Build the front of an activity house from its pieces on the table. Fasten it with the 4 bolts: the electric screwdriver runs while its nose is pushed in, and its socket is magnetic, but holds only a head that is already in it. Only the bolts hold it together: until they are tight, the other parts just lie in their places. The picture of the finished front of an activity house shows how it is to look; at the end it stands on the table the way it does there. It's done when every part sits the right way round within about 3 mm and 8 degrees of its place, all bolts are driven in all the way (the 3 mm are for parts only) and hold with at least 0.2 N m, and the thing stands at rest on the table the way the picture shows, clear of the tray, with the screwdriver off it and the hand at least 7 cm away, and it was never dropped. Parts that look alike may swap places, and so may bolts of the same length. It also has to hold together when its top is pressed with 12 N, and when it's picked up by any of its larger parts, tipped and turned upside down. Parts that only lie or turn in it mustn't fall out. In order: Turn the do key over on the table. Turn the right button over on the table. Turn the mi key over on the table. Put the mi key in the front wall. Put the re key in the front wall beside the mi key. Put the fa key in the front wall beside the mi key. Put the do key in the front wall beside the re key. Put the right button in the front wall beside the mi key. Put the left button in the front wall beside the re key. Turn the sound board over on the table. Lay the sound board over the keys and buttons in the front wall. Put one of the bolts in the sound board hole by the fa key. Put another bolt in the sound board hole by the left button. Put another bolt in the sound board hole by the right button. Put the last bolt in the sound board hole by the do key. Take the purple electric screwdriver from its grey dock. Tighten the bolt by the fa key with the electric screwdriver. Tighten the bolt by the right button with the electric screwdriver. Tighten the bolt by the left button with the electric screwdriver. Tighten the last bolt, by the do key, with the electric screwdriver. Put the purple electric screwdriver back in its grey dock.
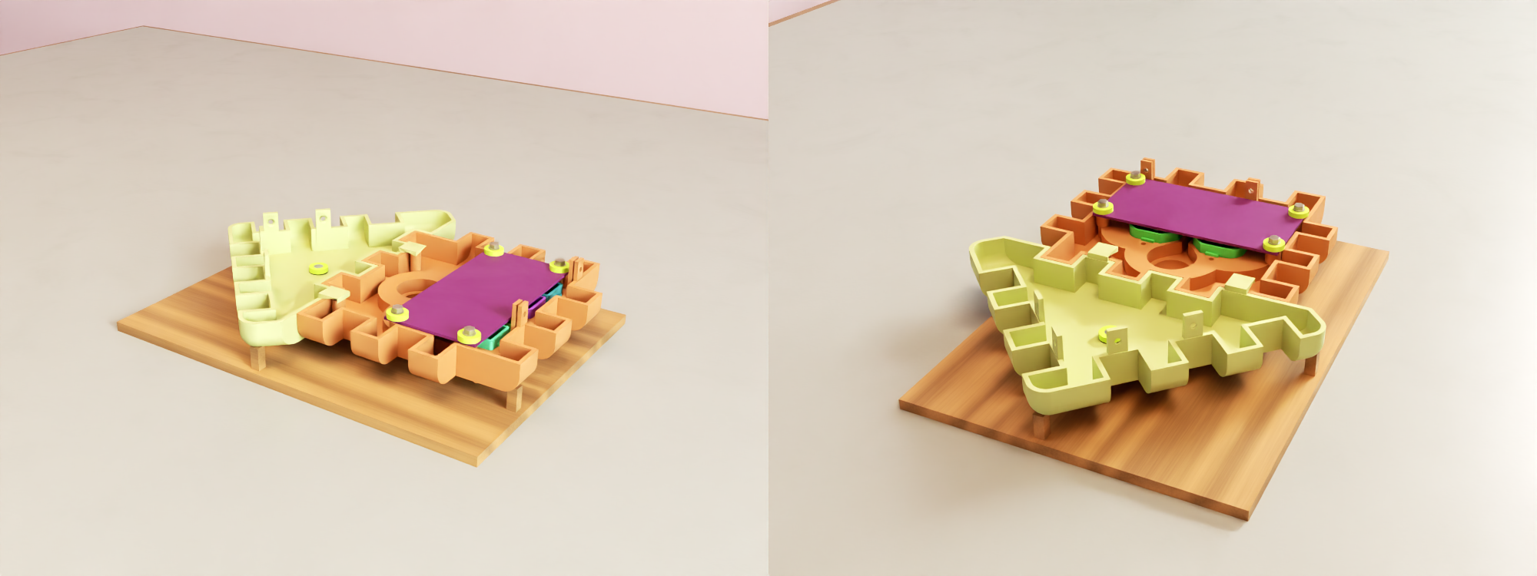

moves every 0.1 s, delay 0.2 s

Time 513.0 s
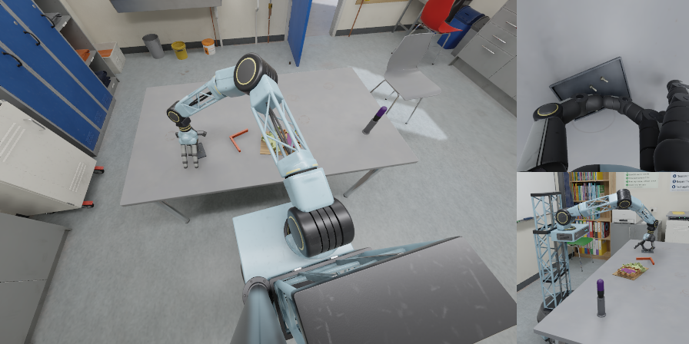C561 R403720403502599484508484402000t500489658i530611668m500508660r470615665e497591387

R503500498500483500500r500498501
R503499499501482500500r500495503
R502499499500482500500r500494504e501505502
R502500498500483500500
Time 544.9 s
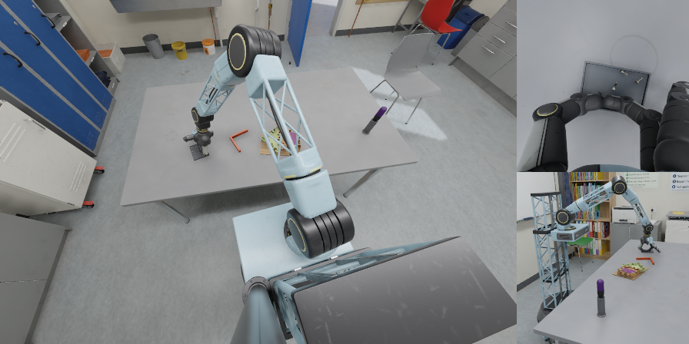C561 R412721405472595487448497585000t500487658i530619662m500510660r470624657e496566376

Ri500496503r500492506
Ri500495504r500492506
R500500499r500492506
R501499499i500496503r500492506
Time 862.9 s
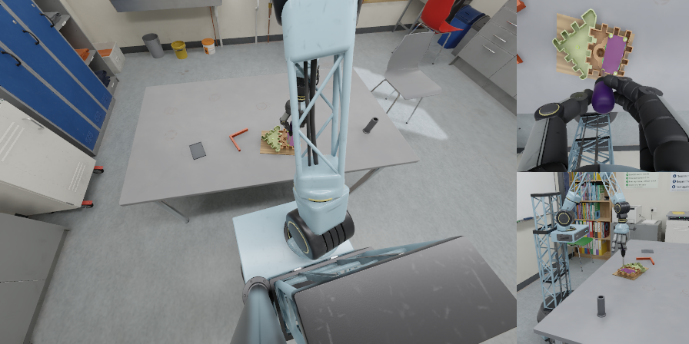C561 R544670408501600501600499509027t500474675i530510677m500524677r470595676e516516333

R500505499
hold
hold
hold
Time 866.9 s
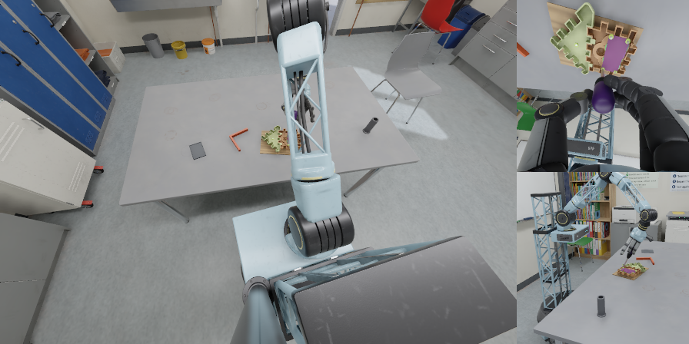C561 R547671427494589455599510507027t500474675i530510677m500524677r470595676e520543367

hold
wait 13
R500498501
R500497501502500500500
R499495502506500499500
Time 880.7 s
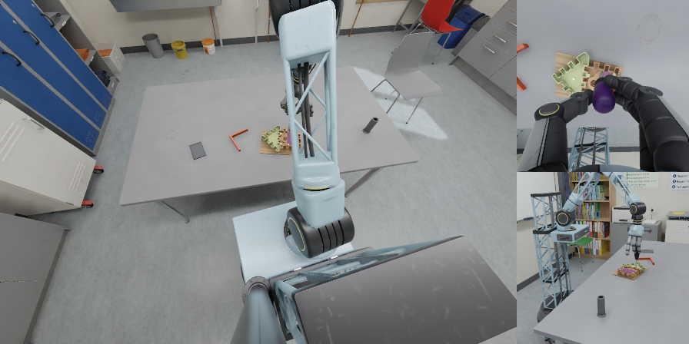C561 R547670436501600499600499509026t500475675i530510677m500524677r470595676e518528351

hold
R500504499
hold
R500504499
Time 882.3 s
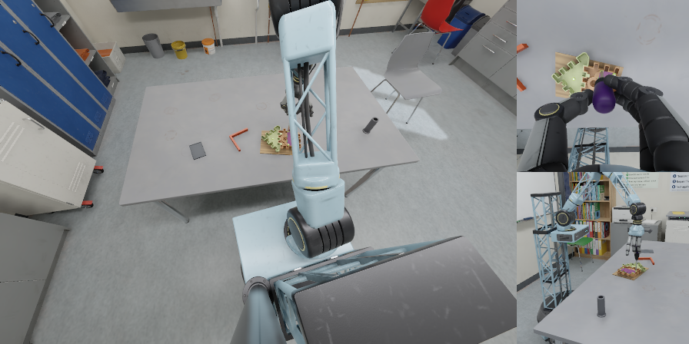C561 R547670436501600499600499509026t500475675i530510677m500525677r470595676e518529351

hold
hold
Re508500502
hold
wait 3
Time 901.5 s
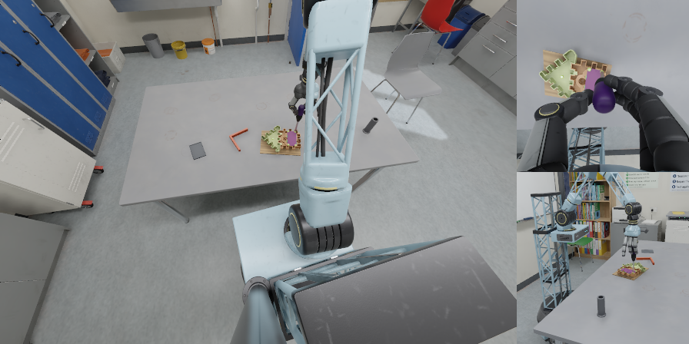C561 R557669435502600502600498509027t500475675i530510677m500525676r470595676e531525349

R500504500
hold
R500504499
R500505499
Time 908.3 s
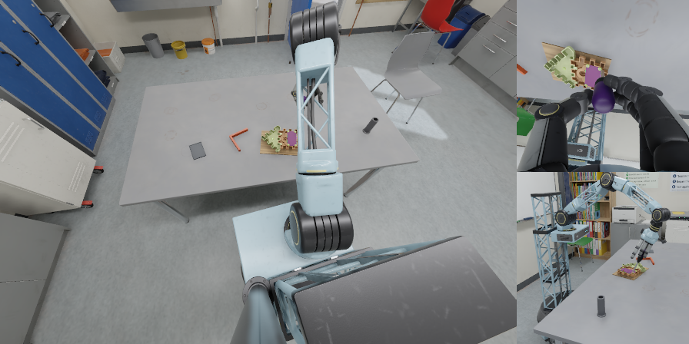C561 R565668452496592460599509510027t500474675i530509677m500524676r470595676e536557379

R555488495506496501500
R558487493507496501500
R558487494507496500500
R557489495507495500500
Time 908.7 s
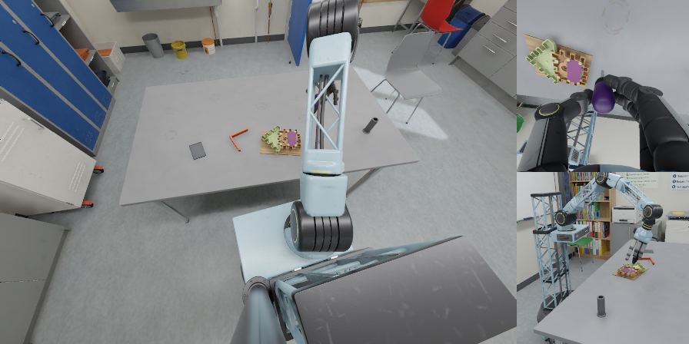C561 R587663450496595468598510516027t500474675i530510677m500524676r470595676e547551375

R556490495507495500500
R556488493507495500500
R555487494507495500500
R555489496506495500500
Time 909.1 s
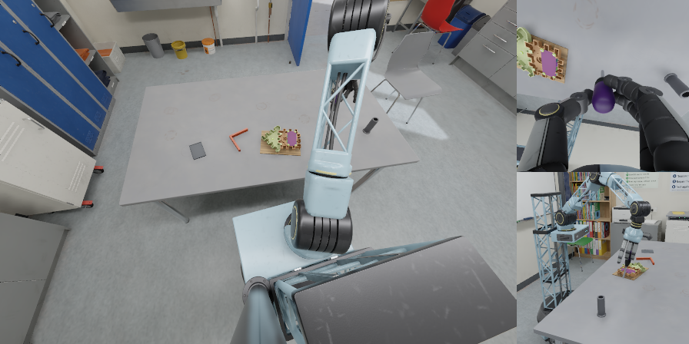C561 R612659448497598478597508525027t500474675i530509677m500524676r470595676e559548371

R555492496506495500500
R556492495507495499500
R556492494507496499500
R556492493507495499500
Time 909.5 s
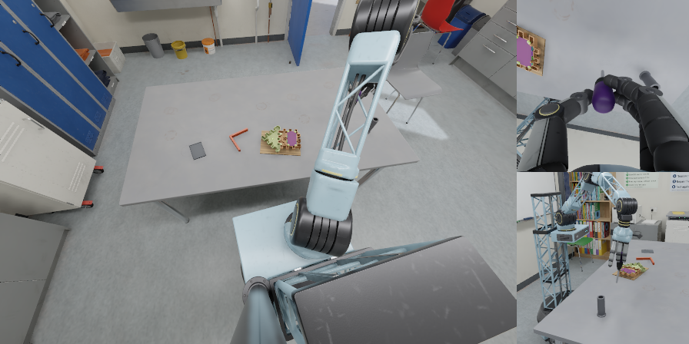C561 R637655446499599487594505533027t500474675i530510677m500524676r470595676e572548367

R556492494507495499500
R556490496507495499500
R552490497507496499500
R545492497506496499500
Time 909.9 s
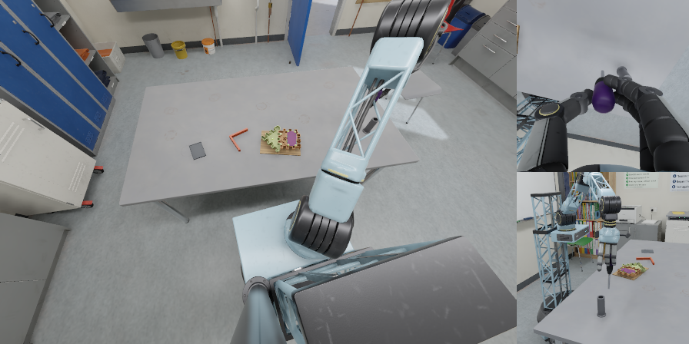C561 R661651444500600497592501540027t500474675i530509677m500524676r470595676e586551364

R533493497504497499500
R521494498503499500500
R510497499502499500500
hold
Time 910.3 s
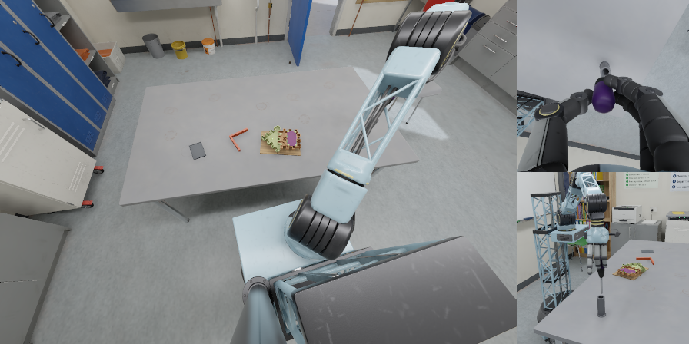C561 R676649443500600503590498544027t500474675i530510677m500524676r470595676e596555361

hold
R499498500
Ri500488495
hold
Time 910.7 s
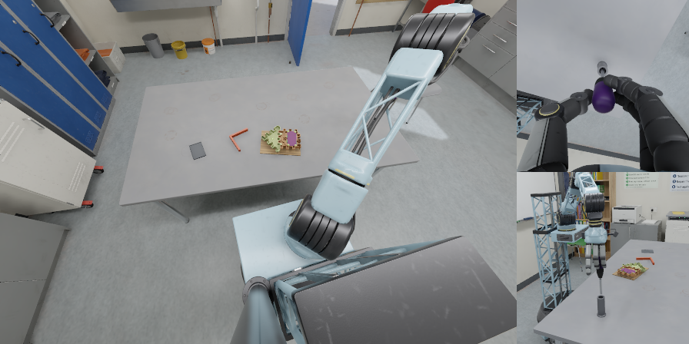C561 R677649443501600504590498544027t500474675i530510677m500524676r470595676e596555361

hold
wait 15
R500501500
R501505499
R501513499
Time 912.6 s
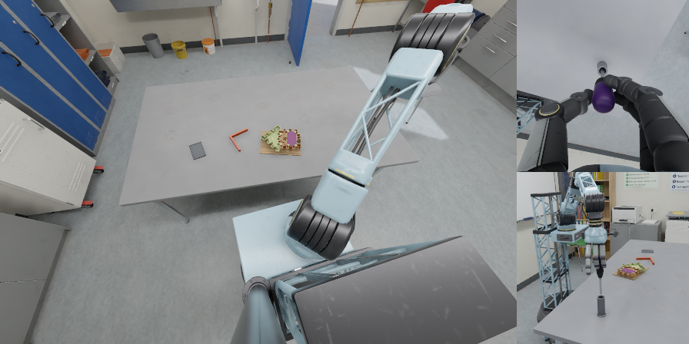C561 R677649443501600504590498544027t500475675i530510677m500524676r470595676e596555361

R501522499500501500500
R500528500
R500529501500500500500
R501530500
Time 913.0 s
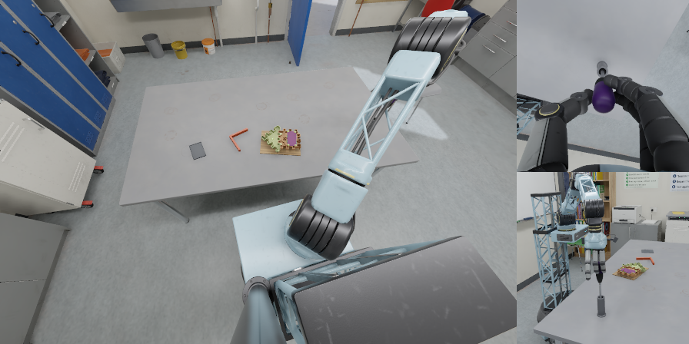C561 R678658443501600504590498544027t500475675i530510677m500524676r470595676e597558362

R502532498
R501529498m500478492
R499522498
R499511499i500487495
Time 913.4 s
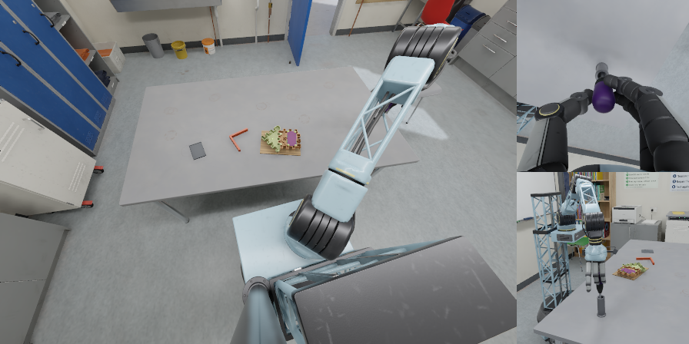C561 R678672442500600503590498544027t500475675i530510677m500524676r470595676e599563365

R499503499
hold
Ri500487494
hold
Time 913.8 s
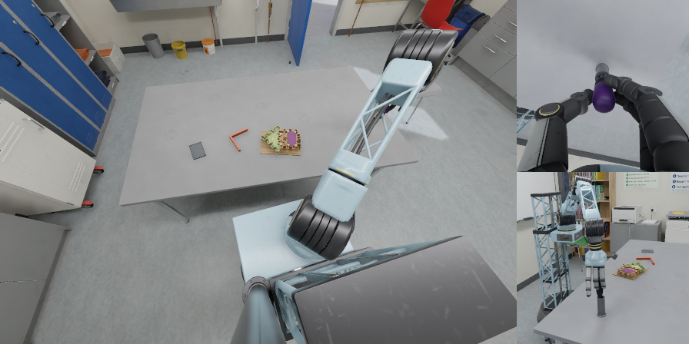C561 R678676442500600504590498544027t500475675i530510678m500525677r470595676e600564365

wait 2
R499501500
R499502500
R499504500
R500499500
hold
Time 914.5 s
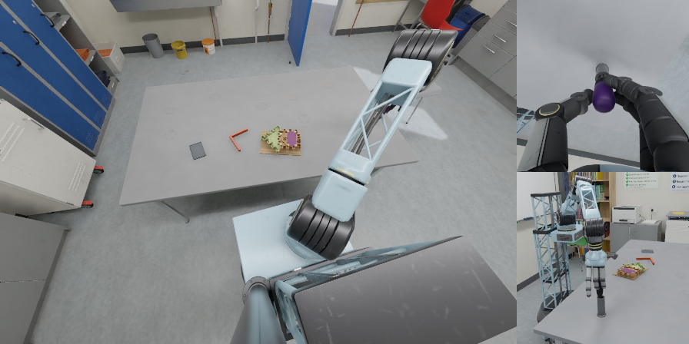C561 R678676443501600504590498544027t500475675i530510678m500525677r470595676e600564366

R500499500
hold
hold
hold
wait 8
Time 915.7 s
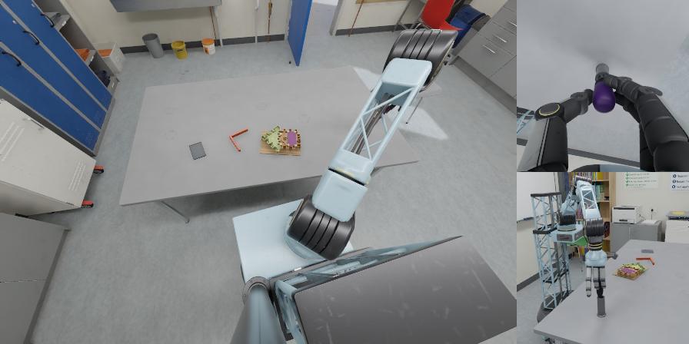C561 R678676442500600504590498544027t500475675i530510678m500525677r470595676e600564365

hold
hold
hold
hold
hold
hold
hold
hold
hold
hold
hold
hold
Ri500486494
hold
hold
hold
hold
hold
hold
hold
hold
hold
hold
hold
hold
hold
hold
hold
Ri500486493
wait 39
R499500500
R499501500
R499503500
R499504500
R500499500
hold
hold
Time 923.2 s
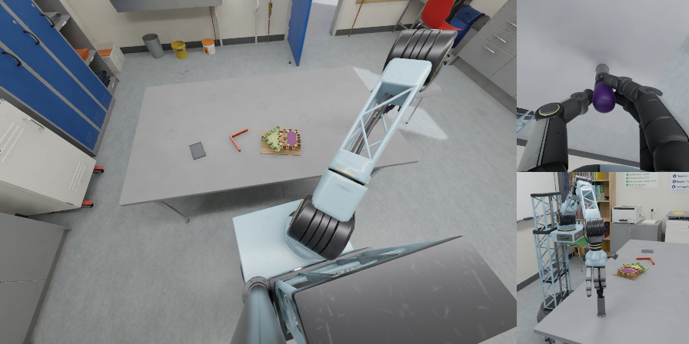C561 R678676443501600504590498544027t500475675i530510678m500525677r470595676e600564366

hold
hold
hold
hold
hold
hold
hold
hold
hold
hold
hold
hold
hold
hold
hold
hold
hold
Ri500485493
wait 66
R499497500
R499496501501500500500
R499496502
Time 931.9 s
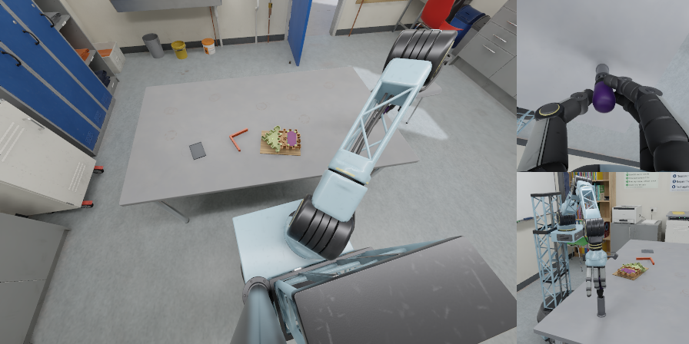C561 R678676443500600504590498544027t500475675i530510678m500525677r470595676e599564365

R499497502501500500500m500478492
hold
hold
hold
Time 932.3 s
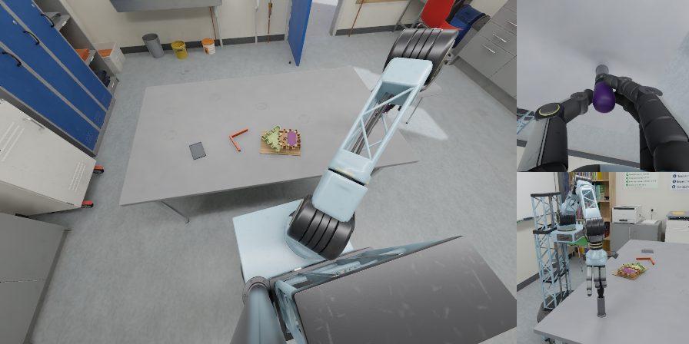C561 R677675443500600505590498544027t500475675i530510678m500525677r470595676e599563365

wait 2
R500499499
R500501499
R500502499
R499502500
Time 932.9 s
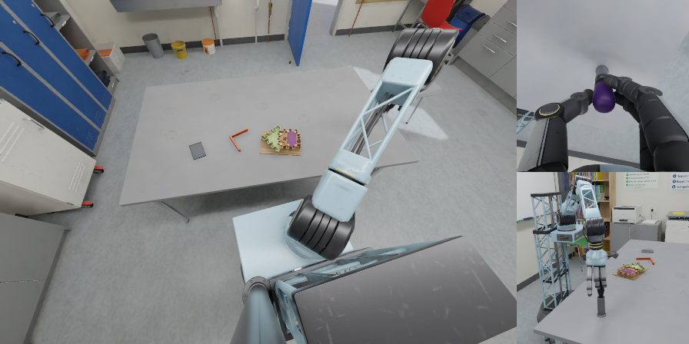C561 R678675443500600505590497544027t500475675i530510678m500525677r470595676e599564365

R499502500
R499503500
R500504500
R500503500
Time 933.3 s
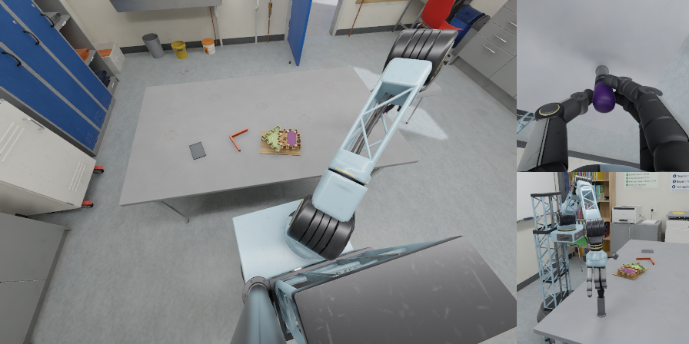C561 R677677443500600505590497544027t500475675i530510678m500525677r470595676e599564366

R500502500
R499502500
R499502500
R500499500
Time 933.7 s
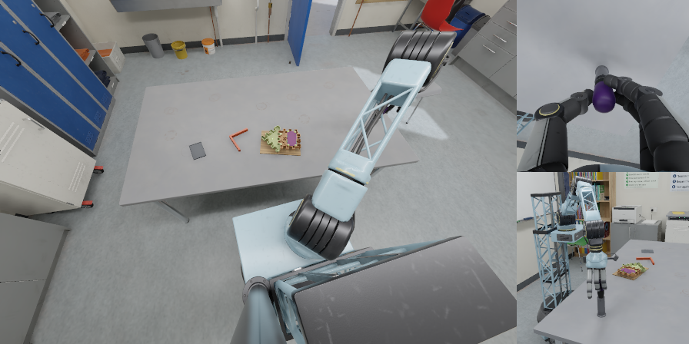C561 R678678443501600505590497544027t500475675i530510678m500525677r470595676e600565366

R500499500
hold
R499499500
Ri500484492
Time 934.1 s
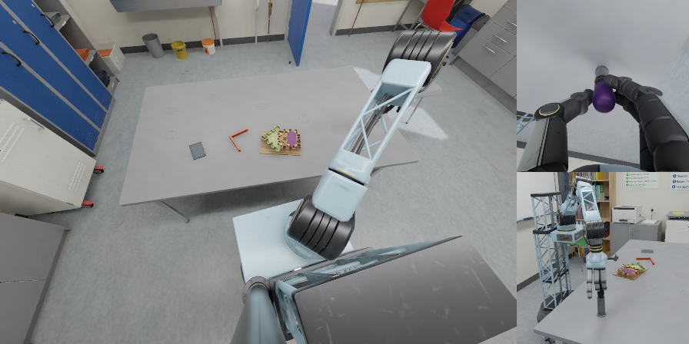C561 R678678443501600505590497544027t500475675i530510678m500525677r470595676e600565366

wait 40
R499500500t500520493i500486493m500480493
Rt500509497i500493497m500491497
Rt500499500i500500501m500500501
Ri500501500m500501500
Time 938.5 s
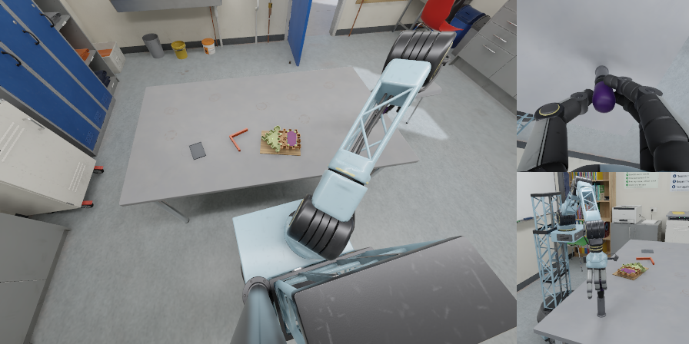C561 R677678443501600505590497544027t500475675i530510678m500525677r470595676e600565366

hold
Rt500500499i500501499m500500499
Rt500499500i500502500m500501500
Rt500494500i500507500m500505500r500505497
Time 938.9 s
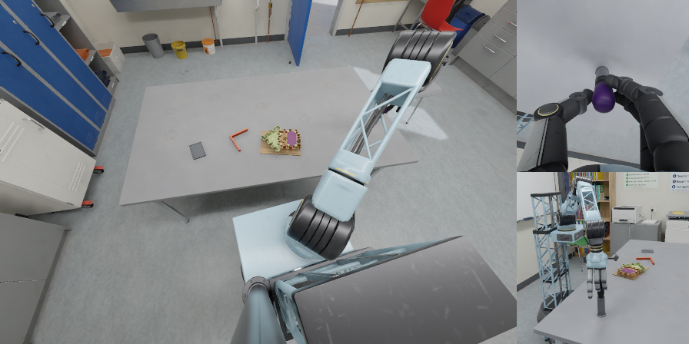C561 R677678444501600505590497544031t500473676i530511678m500527677r470595676e600565366

Rt500489500i500517500m500511500r500516492
Rt500486500i500523499m500515500r500517491
Rt500488501i500524500m500513501r500520487
Rt500493500i500515500m500506501r500515489
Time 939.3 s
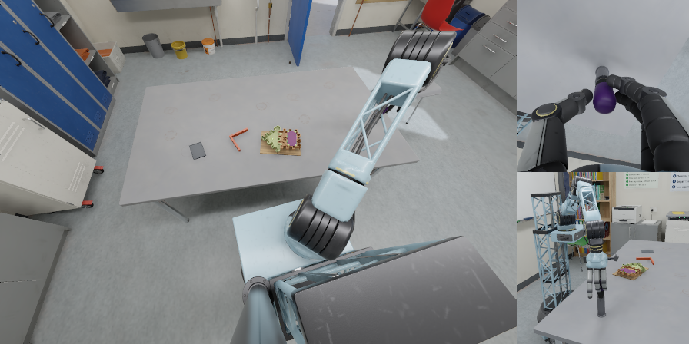C561 R677678443500600505590497544045t500466675i530521678m500534677r470604672e600565366

Rt500498501i500506501m500501501r500512491
R500497500t500501500m500498500r500507494
R500493499m500497500r500503497
R500485499m500497500
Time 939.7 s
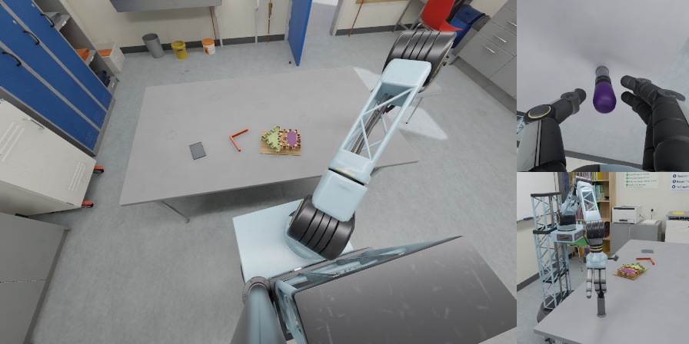C561 R677678443500600505590498544062t500458676i530539678m500543678r470623659e600565366

R500477499m500497500r500505496
R500470499r500505496
R499466498
R499464497
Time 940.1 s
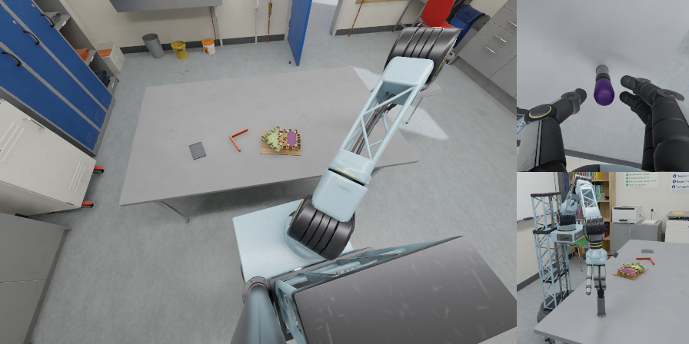C561 R677671443501600505590497544058t500459676i530538678m500540678r470621660e598561364

R500464498
R500471498
R500480499
R500489499
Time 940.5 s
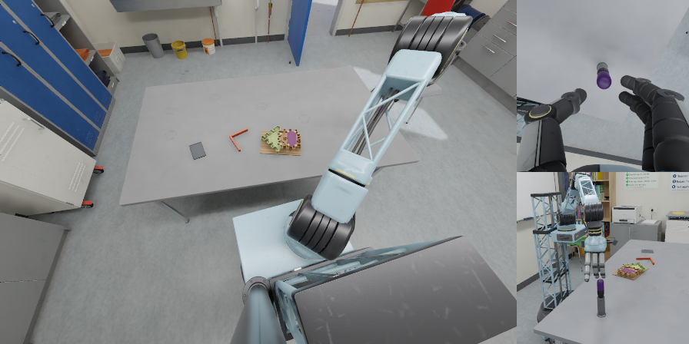C561 R677655442501600505590497544057t500459676i530538678m500539678r470625657e596555361

hold
hold
hold
hold
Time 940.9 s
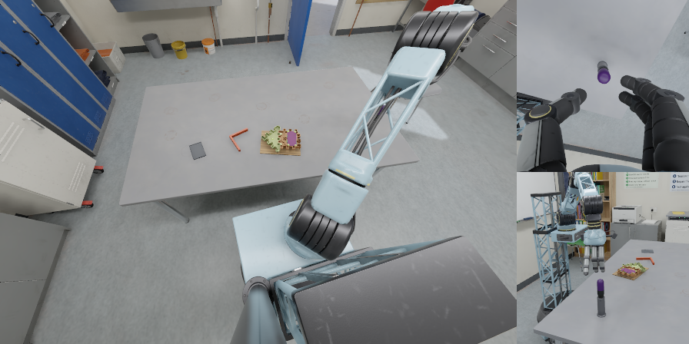C561 R677651442501600505590497544057t500459676i530538678m500539678r470625657e596554360

hold
hold
hold
hold
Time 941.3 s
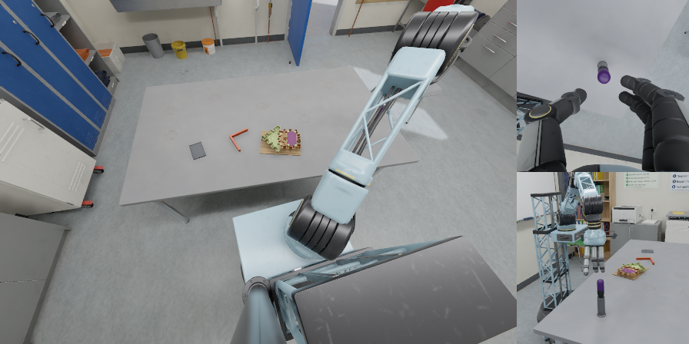C561 R677651442500600505590497544057t500459676i530538678m500539678r470625657e596554360

hold
hold
hold
hold
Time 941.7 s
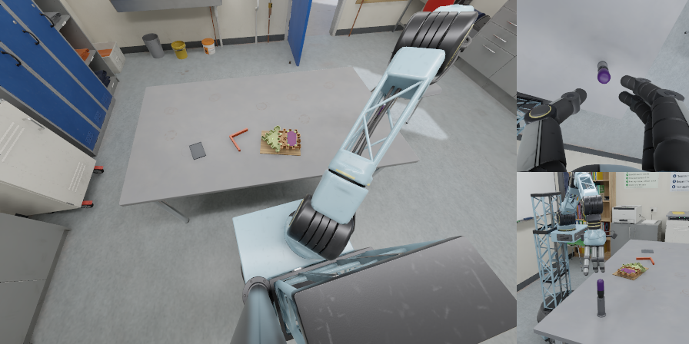C561 R677651442500600505590497544057t500459676i530538678m500539678r470625657e596554360

done
